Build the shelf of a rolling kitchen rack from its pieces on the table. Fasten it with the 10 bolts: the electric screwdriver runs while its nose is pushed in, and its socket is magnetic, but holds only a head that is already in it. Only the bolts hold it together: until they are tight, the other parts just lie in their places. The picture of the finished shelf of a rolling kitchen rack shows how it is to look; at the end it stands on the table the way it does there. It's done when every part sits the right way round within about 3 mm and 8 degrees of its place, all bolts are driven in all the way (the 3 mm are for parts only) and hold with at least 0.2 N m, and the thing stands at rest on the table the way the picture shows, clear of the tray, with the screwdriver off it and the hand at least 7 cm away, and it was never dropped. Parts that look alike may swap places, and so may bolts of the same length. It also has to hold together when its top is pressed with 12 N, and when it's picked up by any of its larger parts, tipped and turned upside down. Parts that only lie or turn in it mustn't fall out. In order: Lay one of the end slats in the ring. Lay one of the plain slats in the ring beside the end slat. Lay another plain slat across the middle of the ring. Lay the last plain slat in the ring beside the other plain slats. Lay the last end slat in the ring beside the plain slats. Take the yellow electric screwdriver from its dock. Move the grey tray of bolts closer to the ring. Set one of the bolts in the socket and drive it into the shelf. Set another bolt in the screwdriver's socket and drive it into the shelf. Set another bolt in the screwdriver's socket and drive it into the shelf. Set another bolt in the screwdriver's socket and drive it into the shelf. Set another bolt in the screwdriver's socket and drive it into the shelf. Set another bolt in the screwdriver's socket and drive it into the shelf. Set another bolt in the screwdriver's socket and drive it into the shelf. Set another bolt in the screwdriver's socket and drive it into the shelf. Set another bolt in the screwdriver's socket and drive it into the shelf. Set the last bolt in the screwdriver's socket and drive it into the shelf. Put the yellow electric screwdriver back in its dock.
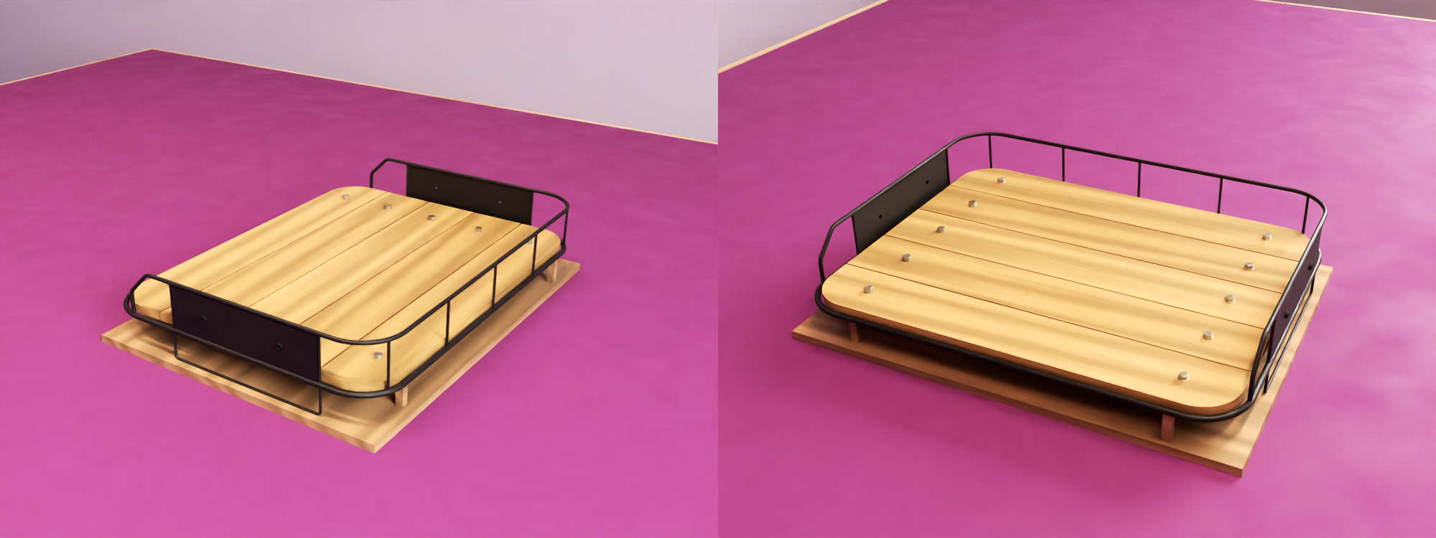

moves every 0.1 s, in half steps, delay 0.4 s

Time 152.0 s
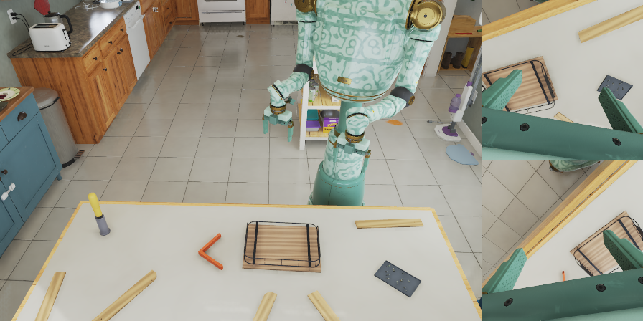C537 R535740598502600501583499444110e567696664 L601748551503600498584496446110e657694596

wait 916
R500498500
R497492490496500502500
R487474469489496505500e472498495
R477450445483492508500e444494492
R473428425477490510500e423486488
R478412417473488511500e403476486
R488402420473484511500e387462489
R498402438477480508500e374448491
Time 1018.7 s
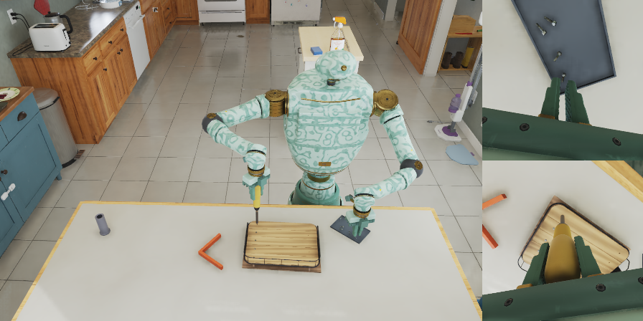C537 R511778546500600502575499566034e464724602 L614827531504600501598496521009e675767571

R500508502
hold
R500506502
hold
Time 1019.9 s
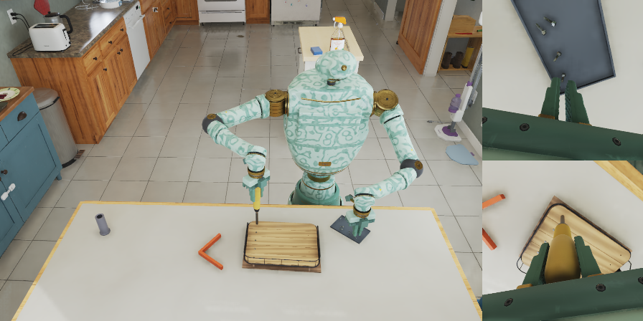C537 R511781546500600502575499566034e464725602 L614827531504600501598496521009e675767571

L499512512500496500500
R500508502 L497516512500496500500
R500508502 L497518510500496500500
L497518506
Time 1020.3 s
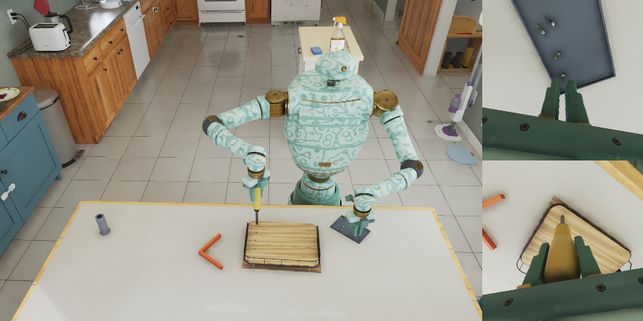C537 R511781546500600502575499566034e463727602 L614827531504600500598496521009e675768571

R500510502 L500516502
L500508500
hold
L498500500500500500497
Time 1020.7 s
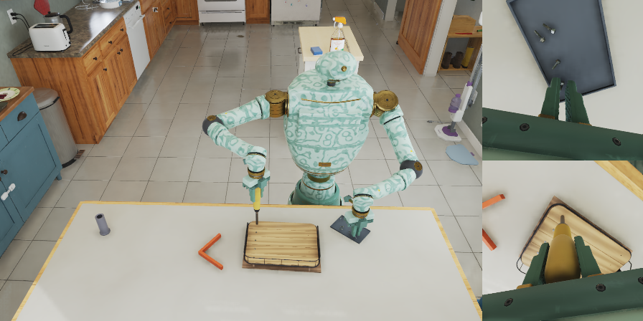C537 R511781546499600501575499566034e463727602 L613830533504600501597496524009e675769573

hold
L500500500
L504500504
L505500511
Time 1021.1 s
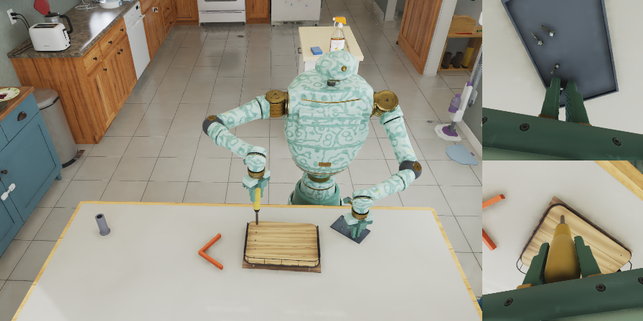C537 R511781546499600501575499566034e463727602 L613832533504600501597496524009e675770573

L505500513
L505500511500500500505
R500510502 L503500506
hold
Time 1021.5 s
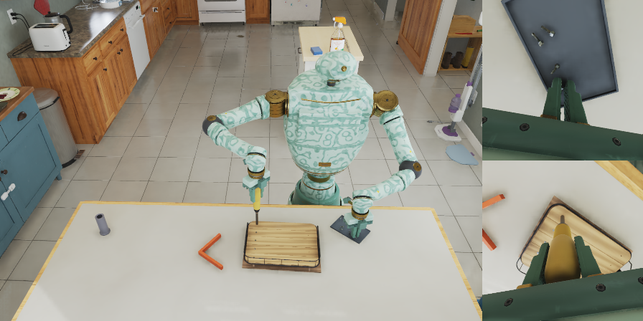C537 R511782546499600501575499566034e463727602 L614832534504600501597496524006e675770573

L498494502
L498488500
L501484492
L504480482500500500503
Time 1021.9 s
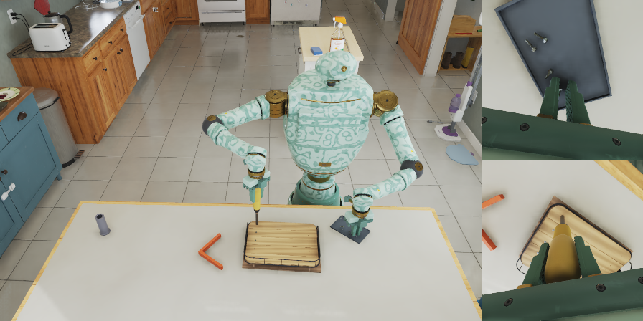C537 R511782546499600501575500566034e463727602 L615832536504600500597496524011e677771574

L504484480
L502490484500500500495
L501494490
R500510502
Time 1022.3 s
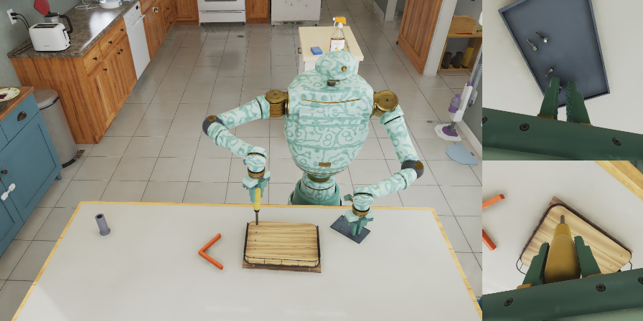C537 R511782546499600501575500566034e463727602 L614831536504600501597496524011e677770574

hold
hold
hold
hold
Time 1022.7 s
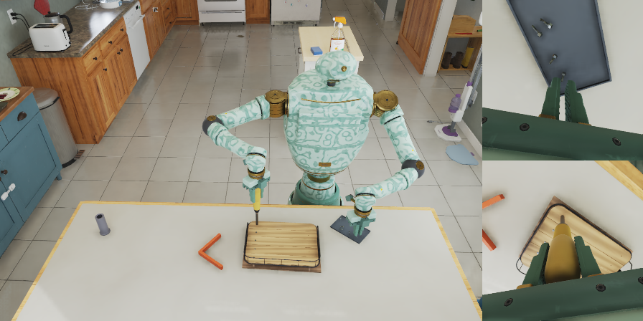C537 R511782546499600501575499566034e463727602 L615828532504600501597496525009e677768572

hold
hold
hold
hold
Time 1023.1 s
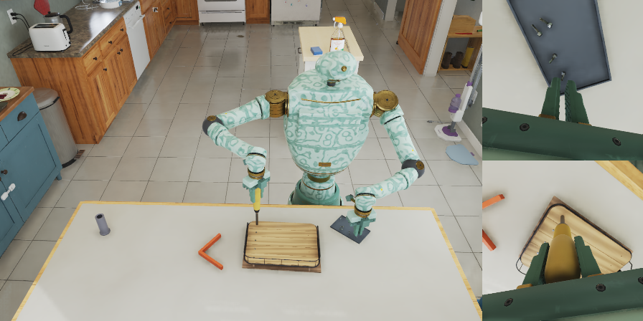C537 R511782546499600501575500566034e464727602 L615828532504600500597496525009e677768572

R500510502
hold
hold
hold
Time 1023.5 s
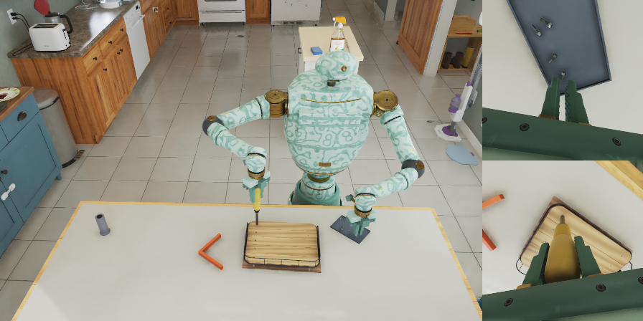C537 R511782546499600501575499566034e464727602 L615828532504600500597496525009e677768572

hold
hold
hold
hold
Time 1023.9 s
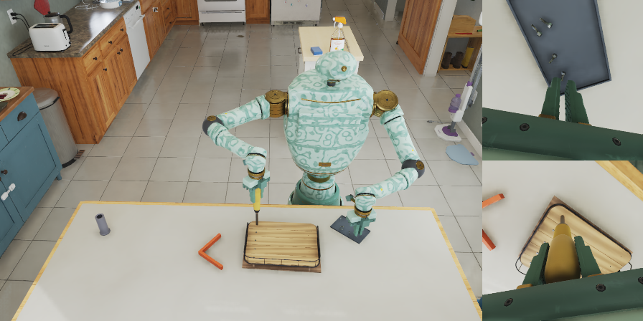C537 R511782546499600501575500567034e464727602 L615828532504600500597496525009e677768572

hold
hold
hold
hold
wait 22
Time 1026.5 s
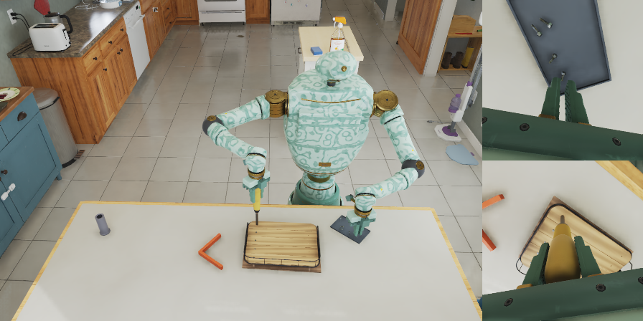C537 R511782546499600501575500566034e464727602 L615828532504600500597496525009e677768572

hold
hold
hold
hold
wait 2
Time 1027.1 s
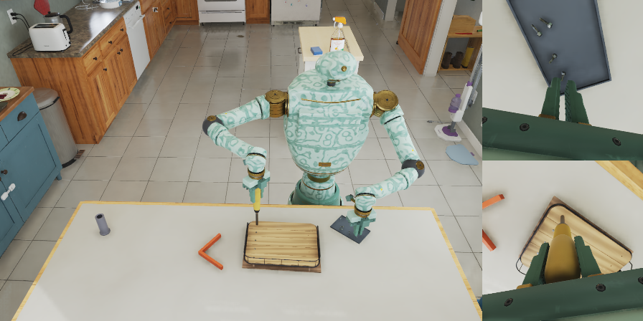C537 R511782546499600501575500566034e464727602 L615828532504600500597496525009e677768572

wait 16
L500506498e491504505
L498512496
L498514496
L500518498
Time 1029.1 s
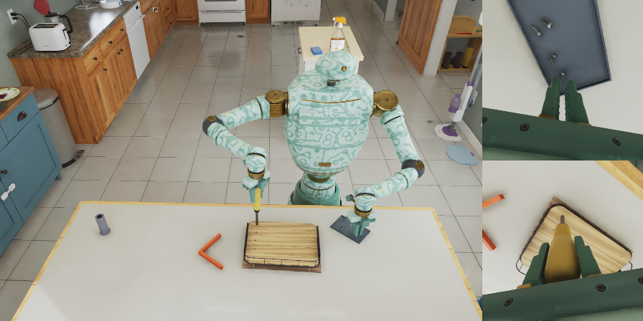C537 R511782546499600501575500566034e464727602 L615828532504600500597496525009e677768572

L498516498
L498510500
hold
L500502500
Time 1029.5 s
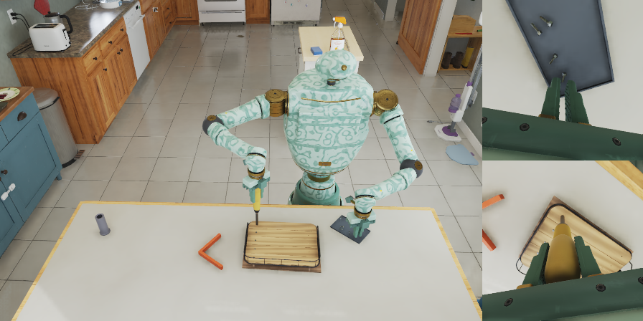C537 R511782546499600501575500566034e464727602 L615830532504600501597496525009e675769573

L500502500500500500503
L500500500500500500503
L498498500500500500503
L500498500500500500503
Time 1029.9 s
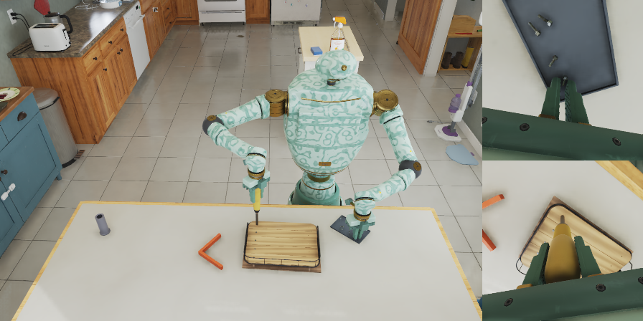C537 R511782546499600501575500566034e464727602 L615832531504600501597496525009e675770574

L500500500500500500503
L500500500500500500495
hold
hold
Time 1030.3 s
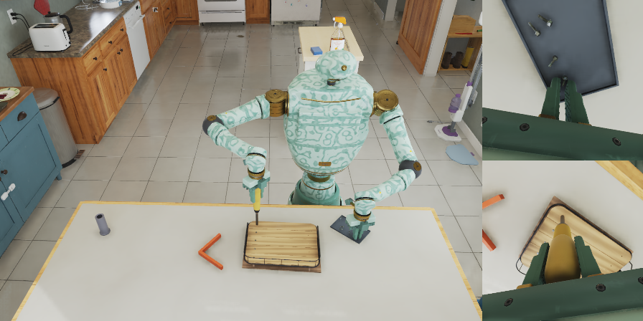C537 R511782546499600501575500566034e464727602 L615832531504600501597496525012e675770574

hold
L498500504
L497500510
L497500508
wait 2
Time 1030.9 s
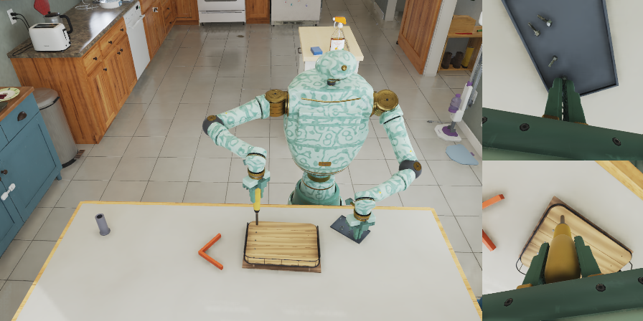C537 R511782546499600501575500566034e464727602 L615832531504600501597496525004e675770574

hold
hold
hold
hold
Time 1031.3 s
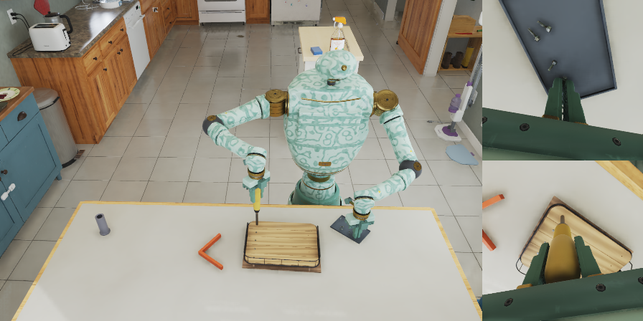C537 R511782546499600501575500566034e464727602 L615832533504600500597496525004e675770574

hold
L500500500500500500497
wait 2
L498490500
L498478500
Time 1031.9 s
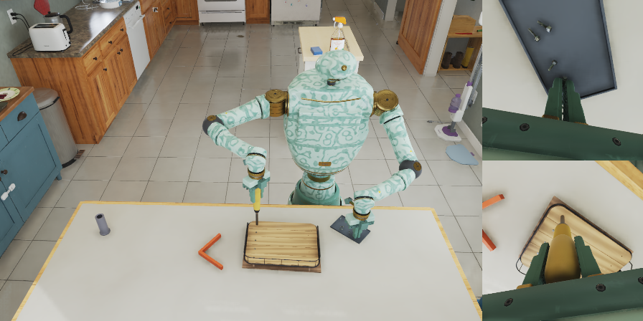C537 R511782546499600501575500566034e464727602 L615833533504600501597496525004e675770574

L496462496494516501504
L493450491486538503500
L487460489478558502500
L481480486470572499500
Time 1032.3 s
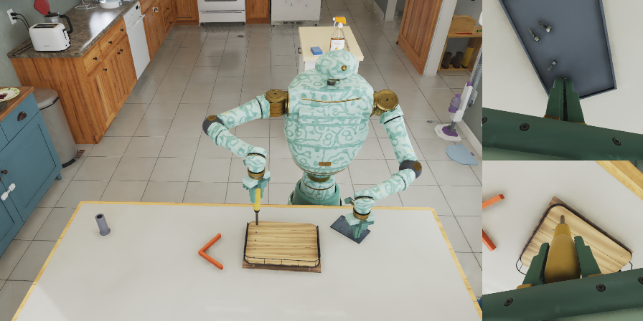C537 R511782546499600501575500566034e464727602 L615832533504600501597496525002e675770574

L479490486464576496500
L477490486463578492500
L477488486461578488500
L479486484459576484500
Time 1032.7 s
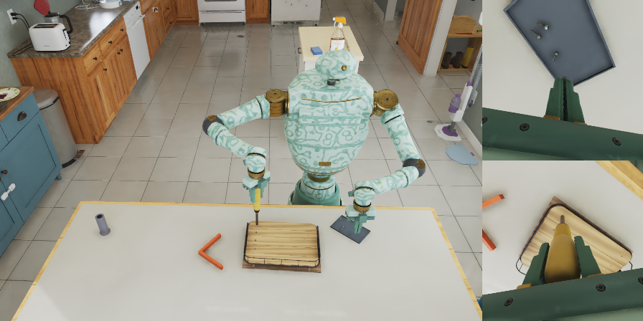C537 R511782546499600501575500566034e464727602 L613823531501599489600499498002e678768573

L479486486458574478500
L479486486456570474500
L481486486455568469500
L481486486453566465500
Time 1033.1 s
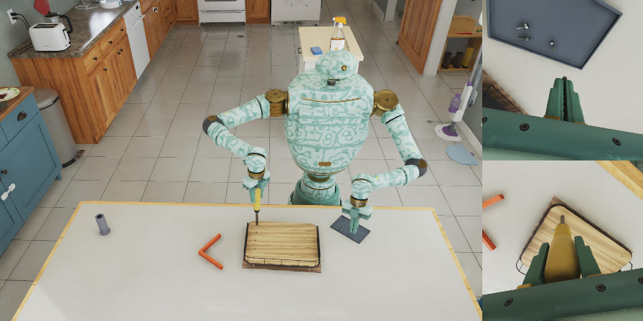C537 R511782546499600501575500566034e464727602 L609821528492593464581485444002e682769575

L481486486454562461500
L481486486452558459500
L481486486450554455500
L481484488448552453500e492480481
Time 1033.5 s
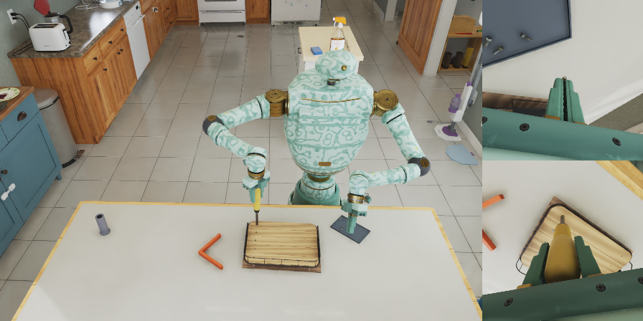C537 R511782546499600501575500566034e464727602 L606818524484581444542454422002e684767575

L479484488449546449500
L477484488447542446500
L477484490447538444500
L481486490447532442500e470486479
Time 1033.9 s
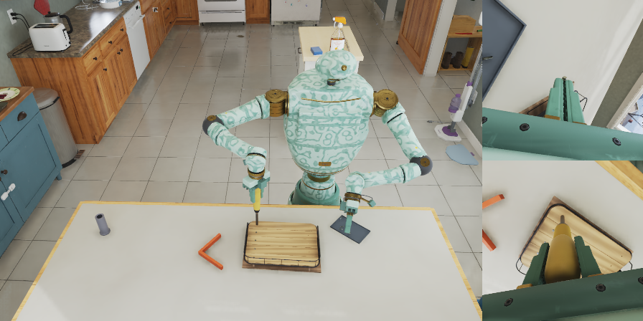C537 R511782546499600501575500566034e464727602 L602814520475561425481421443002e685764573

L481484490444528438500
L481484490444524438500
L481484492448518441500
L483482490449512443500e459494484
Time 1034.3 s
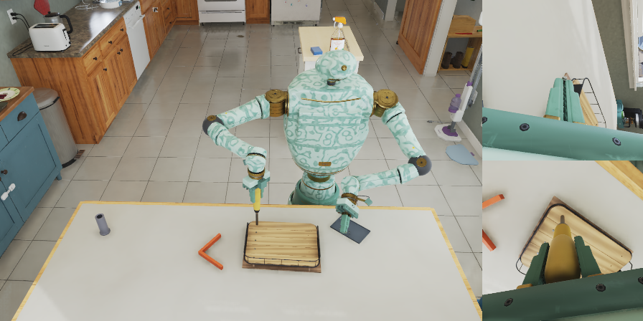C537 R511782546499600501575500566034e464727602 L598810516469542415440422483002e681761569

L489486493460506456500
L492492495475504471500
L496498500489502485500
L498498500496500496500
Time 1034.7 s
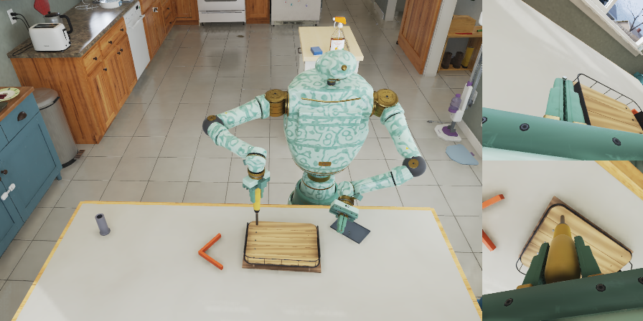C537 R511782546499600501575500566034e464727602 L593804513465517408410468528002e673759565

hold
L500500500
hold
hold
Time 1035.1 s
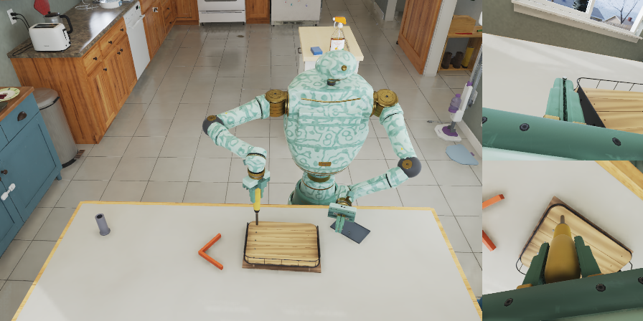C537 R511782546499600501575500566034e464727602 L591801512464506407407498536002e668758563

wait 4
R500508502
R500500502
R500488502
R500476502500500500500
R500460502
R502434502
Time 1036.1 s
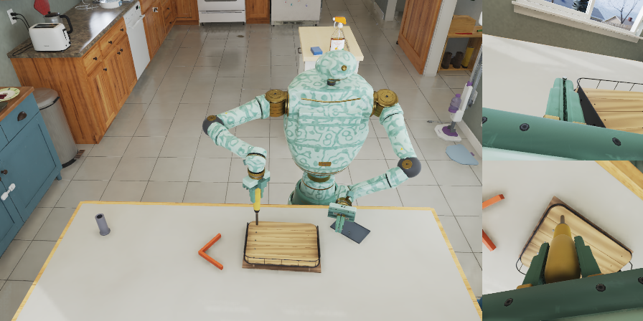C537 R511782546499600501575500566034e464727602 L591801512464505407407498536002e668758563

R504418500
R506410501
R512410497
R537424488
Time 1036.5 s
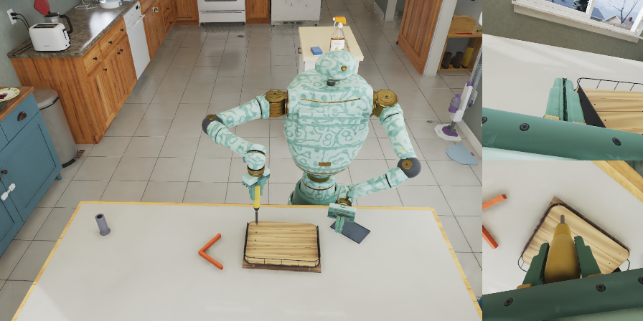C537 R511777546500600501575499566034e463725602 L591801512464505407407498536002e668758563

R566442478
R583468470
R590488467
R592496469
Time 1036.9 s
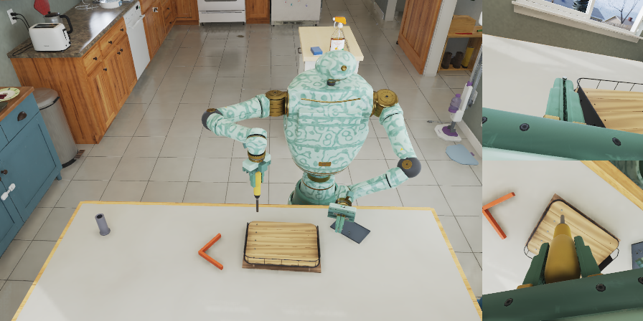C537 R512759546500600501575499566034e464716601 L591801512464505407407498536002e668758563

R593498471
R596498469
R596498463e576500441
R594498461
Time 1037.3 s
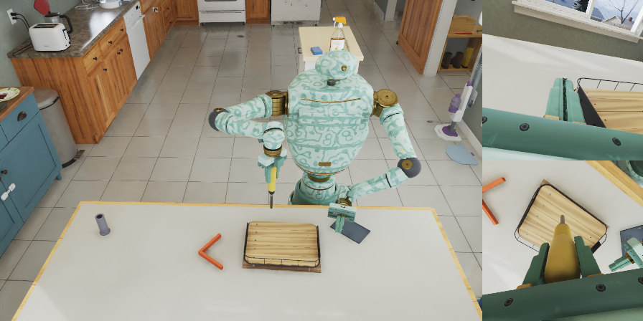C537 R529751540499600502575499566034e474710587 L591801512464505407407498536002e668758563

R590498463
R588494465
R588492467
R590496469
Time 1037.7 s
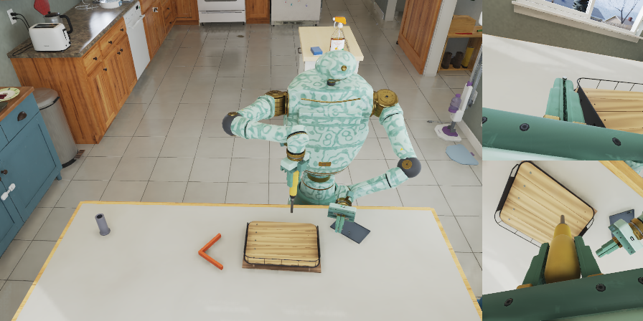C537 R548751534499600502575499566034e490708574 L591801512464505407407498536002e668758563

R592500469
R585502472
R574500479
R552500485
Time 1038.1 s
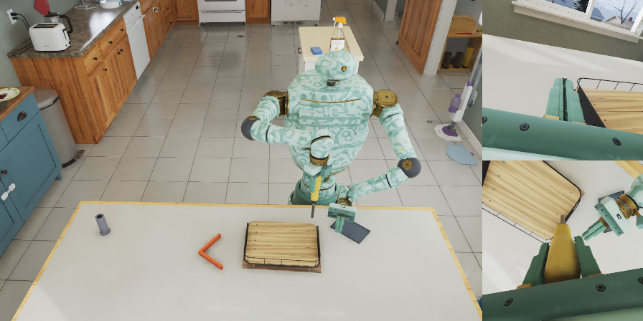C537 R570750524499600502575499566034e509707565 L591801512464505407407498536002e668759563

R529498491
R513498495
hold
hold
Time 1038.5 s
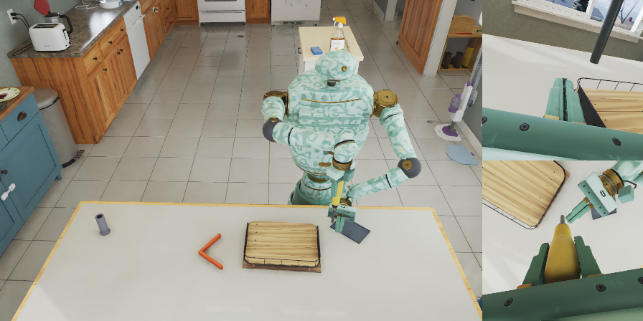C537 R589751518499600502575499566034e529707561 L591801512464505407407498536002e668759563

hold
hold
hold
R500496502
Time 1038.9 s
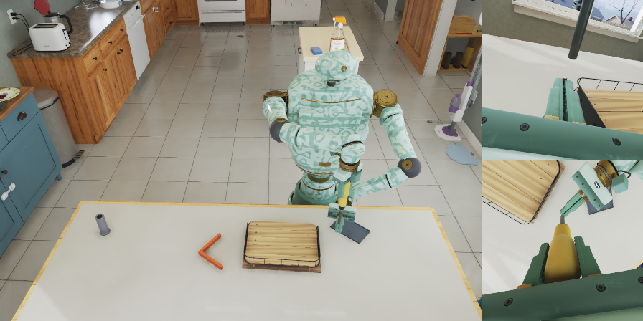C537 R593751517499600502575499566034e534707561 L591801512464505407407498536002e668759563

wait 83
R500502502
R500506500
R500508500
R502508502
R502508502
R500506500
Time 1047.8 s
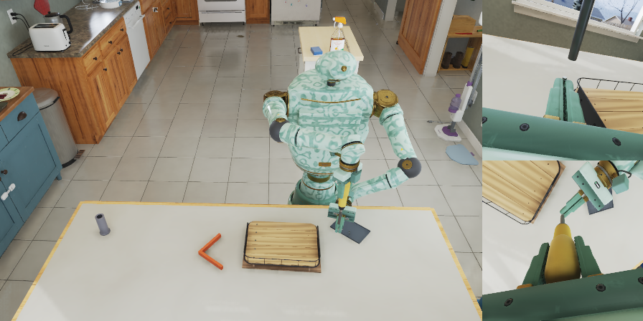C537 R593752517499600502575499566034e534708561 L591801512464505407407498536002e668759563

R500506500
R500508502
R500508502
R500506500
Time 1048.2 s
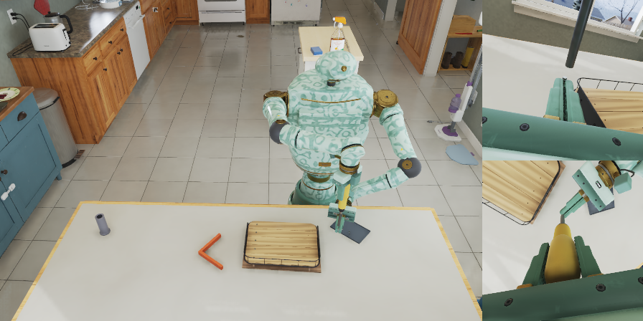C537 R593754517499600502575499566034e534709560 L591801512464505407407498536002e668759563

R502506500
R502508502
R500508502
R500508500
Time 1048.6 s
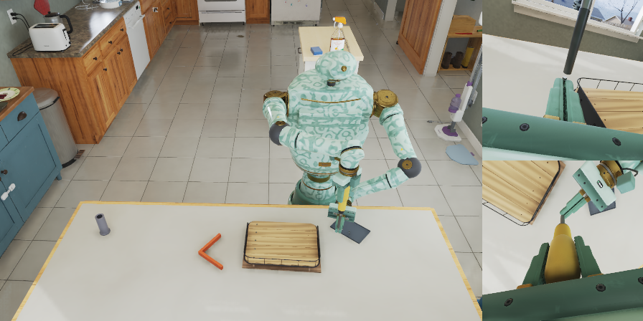C537 R593757517499600502575499566034e534711560 L591801512464505407407498536002e668759563

R500508500
R502506502500500500500
R500504502
R500504502
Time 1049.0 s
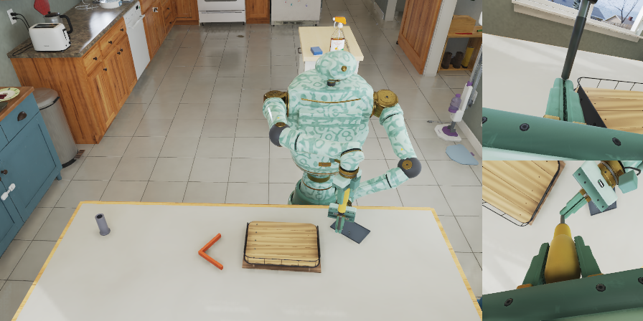C537 R593759516500600502575499566034e534712560 L591802512464506407407498536002e668759563

hold
R502506502
hold
R500506502
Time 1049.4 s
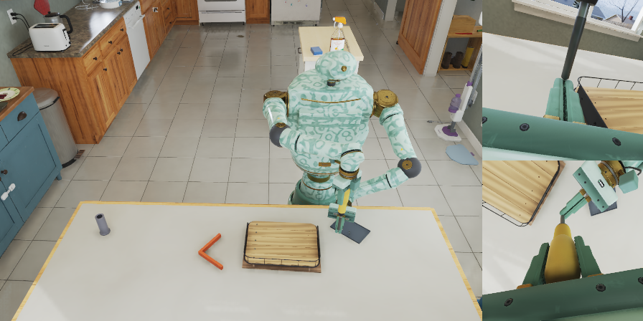C537 R593759516500600502575499566034e534712560 L591802512464506407407498536001e668759563

hold
hold
R500506502
L500494502498500500504
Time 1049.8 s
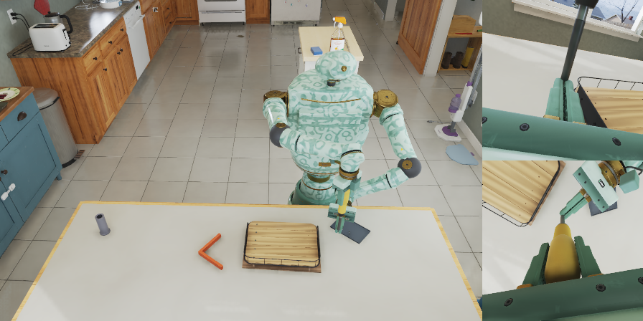C537 R593760516499600502575499566034e534713560 L591802512464506407407498536002e668759563

hold
hold
R502500502
R502496502
